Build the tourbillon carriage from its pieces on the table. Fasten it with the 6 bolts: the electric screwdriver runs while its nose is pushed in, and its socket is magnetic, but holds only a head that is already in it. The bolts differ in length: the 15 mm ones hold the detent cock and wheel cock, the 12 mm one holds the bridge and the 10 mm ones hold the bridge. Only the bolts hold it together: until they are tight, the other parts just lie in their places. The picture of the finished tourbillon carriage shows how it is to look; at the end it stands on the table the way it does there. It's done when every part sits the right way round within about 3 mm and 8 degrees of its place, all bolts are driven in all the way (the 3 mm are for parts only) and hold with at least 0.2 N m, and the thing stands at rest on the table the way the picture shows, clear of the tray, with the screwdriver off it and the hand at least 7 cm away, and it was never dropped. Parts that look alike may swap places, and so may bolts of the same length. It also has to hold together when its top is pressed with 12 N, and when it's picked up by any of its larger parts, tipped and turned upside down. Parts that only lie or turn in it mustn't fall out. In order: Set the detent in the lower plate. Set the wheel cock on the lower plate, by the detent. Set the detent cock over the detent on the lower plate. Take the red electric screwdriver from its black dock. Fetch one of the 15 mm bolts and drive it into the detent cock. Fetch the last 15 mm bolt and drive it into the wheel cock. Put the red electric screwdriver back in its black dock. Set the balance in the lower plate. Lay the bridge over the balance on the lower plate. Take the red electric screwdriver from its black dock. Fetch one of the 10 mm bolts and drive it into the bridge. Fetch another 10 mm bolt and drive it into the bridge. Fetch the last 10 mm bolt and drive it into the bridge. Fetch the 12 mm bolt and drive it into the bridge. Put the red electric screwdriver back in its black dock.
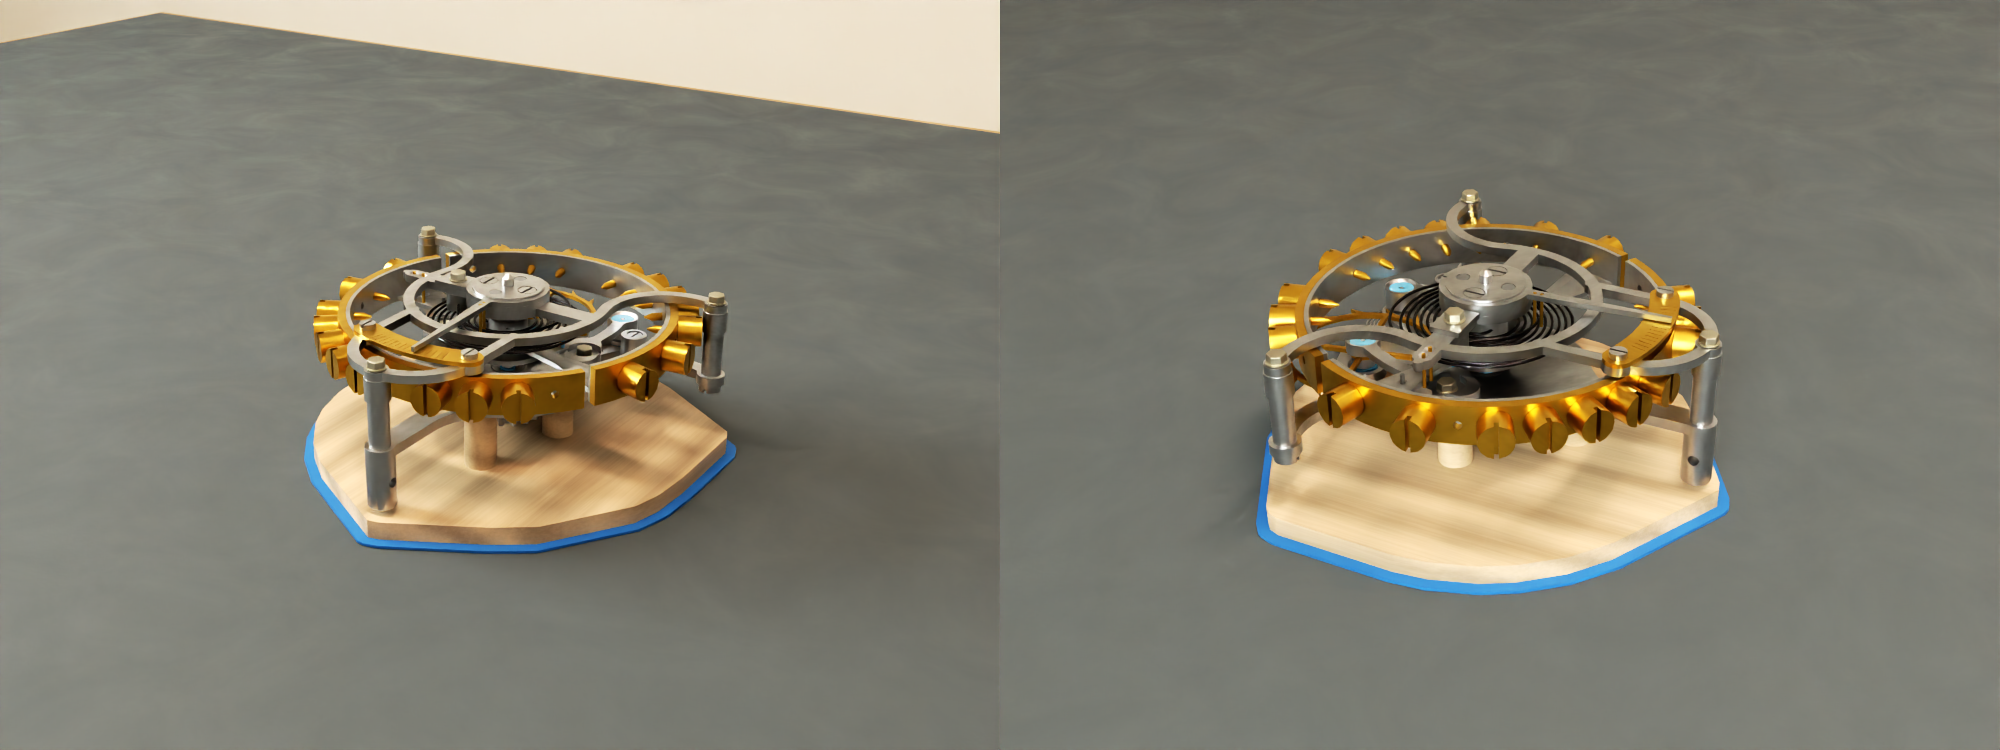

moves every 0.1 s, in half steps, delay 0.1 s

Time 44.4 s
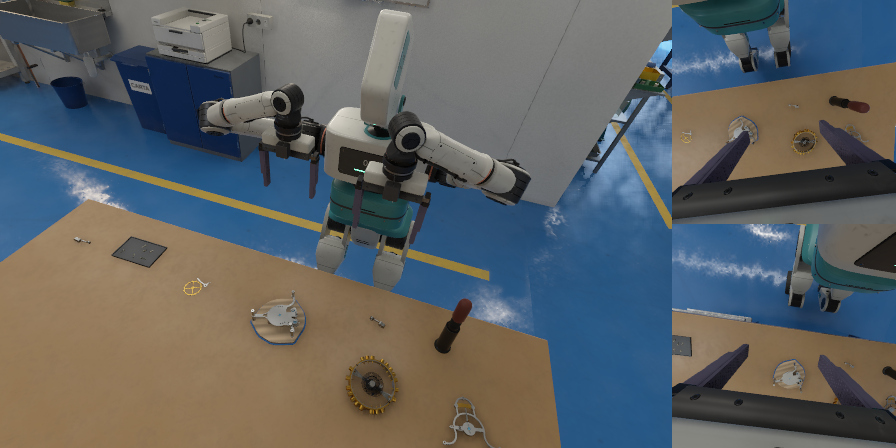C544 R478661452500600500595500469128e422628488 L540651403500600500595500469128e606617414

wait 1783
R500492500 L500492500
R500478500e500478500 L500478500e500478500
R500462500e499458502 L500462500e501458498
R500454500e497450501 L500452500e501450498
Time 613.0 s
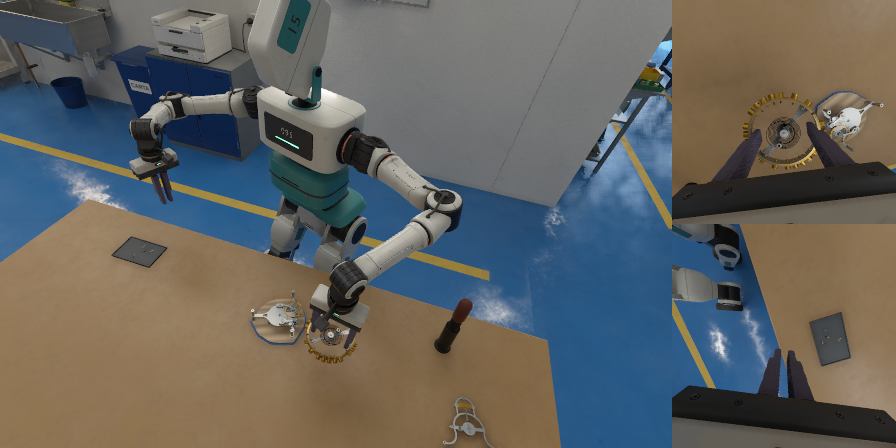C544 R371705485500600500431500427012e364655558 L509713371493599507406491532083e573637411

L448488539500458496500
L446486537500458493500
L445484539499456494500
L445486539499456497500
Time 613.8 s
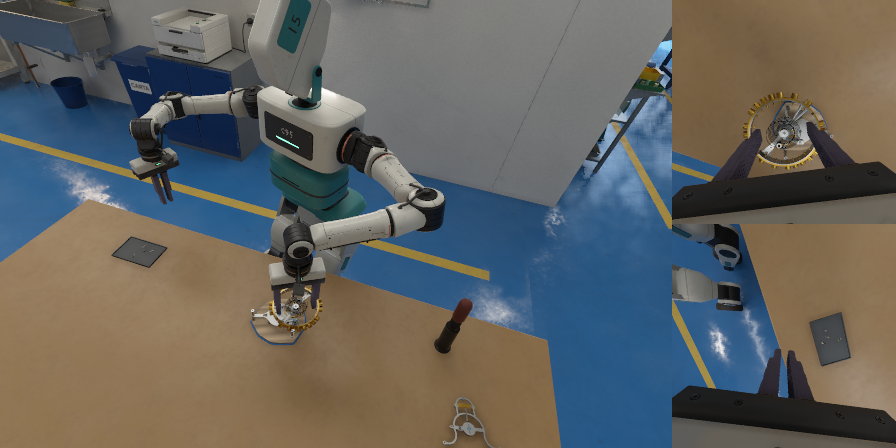C544 R371706484500600500431500427012e364655557 L486709387498600502404498471083e561632405

L450510540499460497500
L457528532498468499500
L469544521498478499500
L487552510500488500500
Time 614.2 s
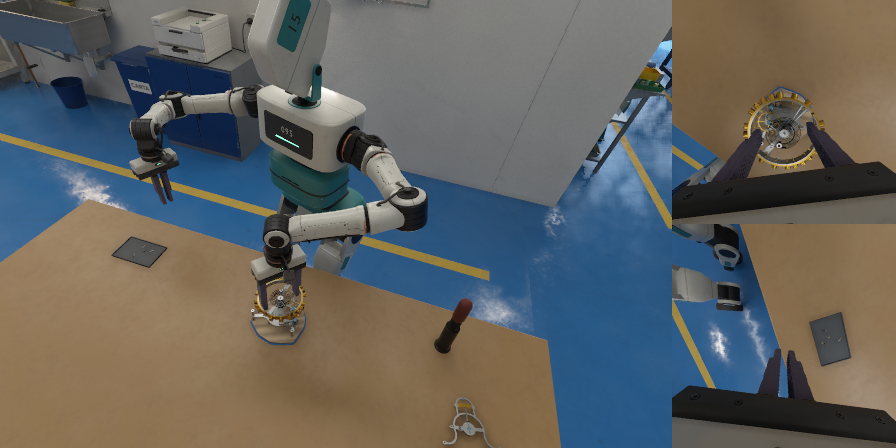C544 R371706485500600500431500427012e364654558 L475715395500600500417500444083e549631402

L499546502
L503530499
L500516500
L499508502
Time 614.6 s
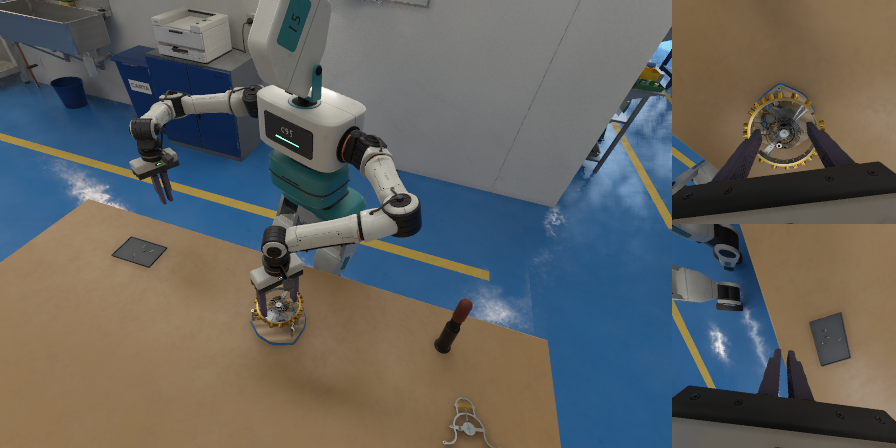C544 R371706484500600500431500427012e364654558 L475723395499600500418500443083e548634402

L499506502
L500504500
hold
L500498500
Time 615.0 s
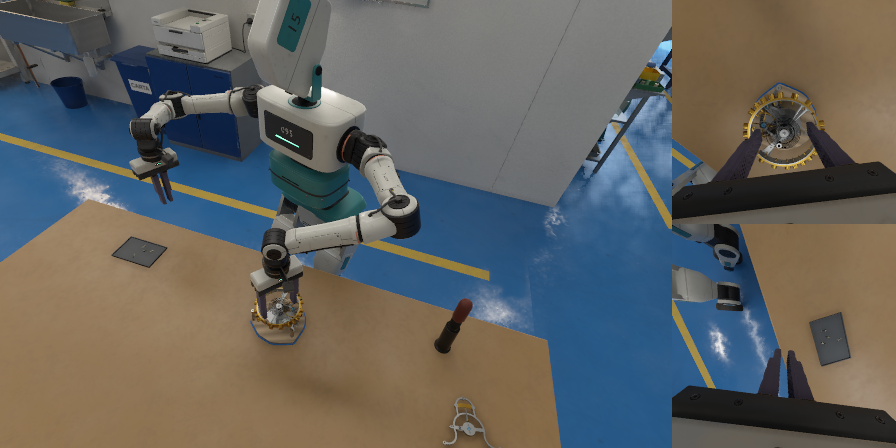C544 R371706484500600500431500427012e364654558 L475725395499600500418500443083e547635401

L500498500
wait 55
L500500500
L500502500498502499500
L500506500
L499506502
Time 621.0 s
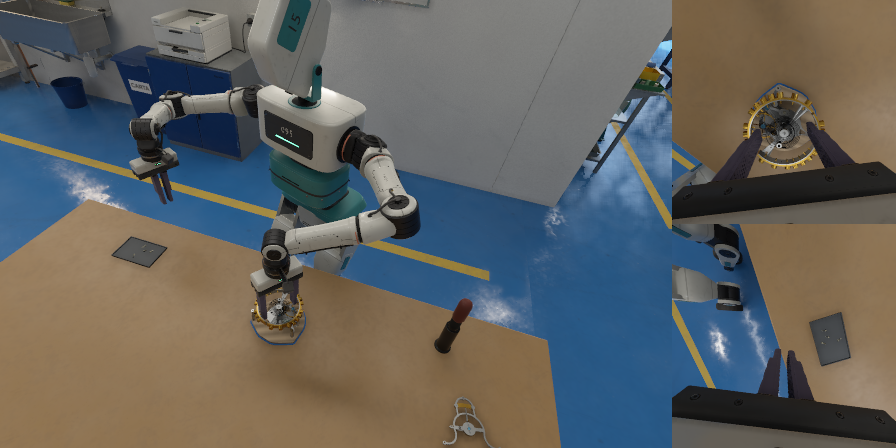C544 R371706484500600500431500427012e364654558 L475726395500600500417500444083e547635401

L500506500
L500506500e493496500
L500506500
L501502498
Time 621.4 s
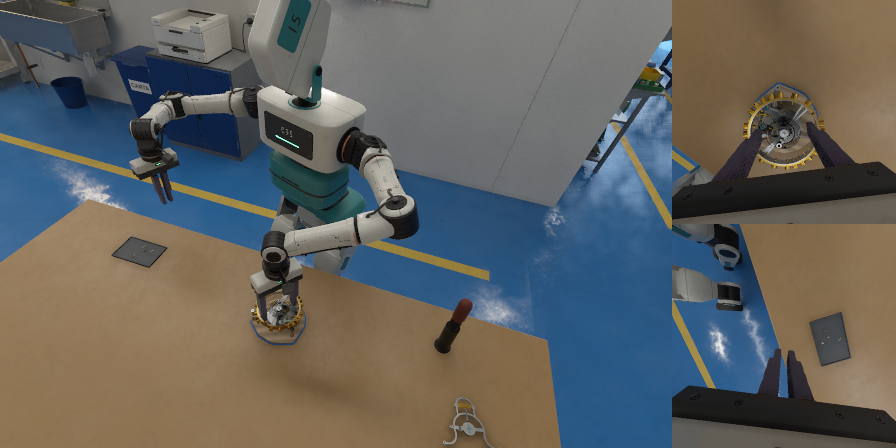C544 R371706485500600500431500427012e364655558 L475728395500600500417500444083e546635401

L501502498
L502504497
L501504498
hold
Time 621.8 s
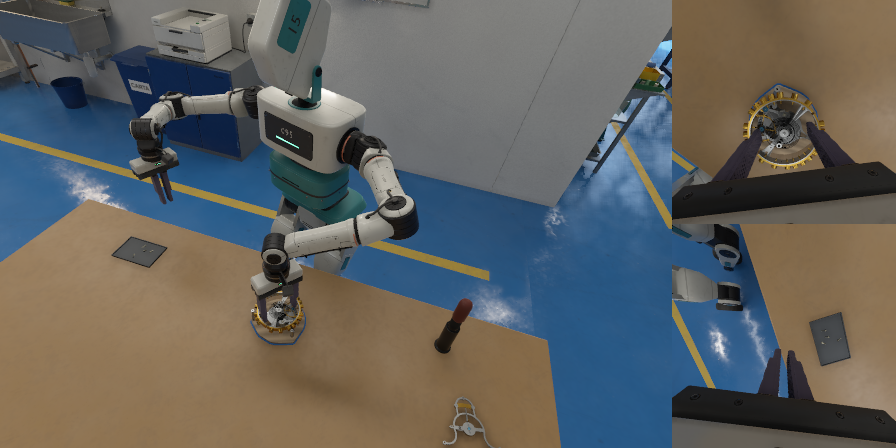C544 R371706484500600500431500427012e364655558 L475729395500600500417500444083e546636401

L502500501
hold
hold
L500498500
L498500499
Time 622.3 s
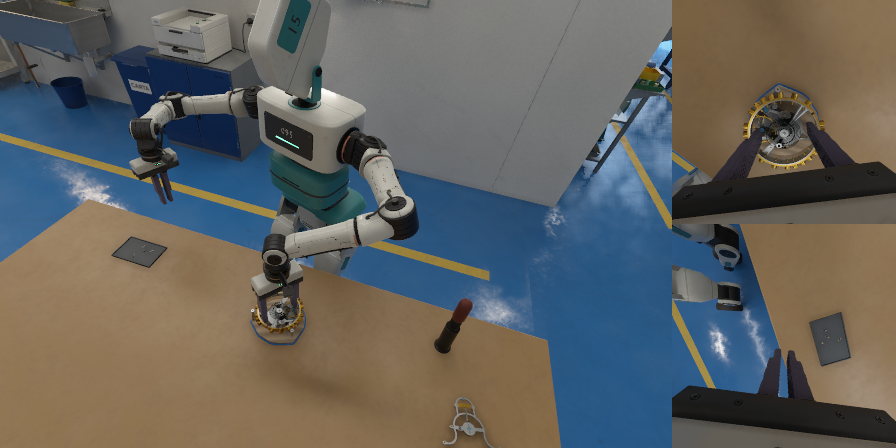C544 R371706484500600500431500427012e364655558 L475729395500600500417500444083e546636401

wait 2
L500498500
hold
L502500501
hold
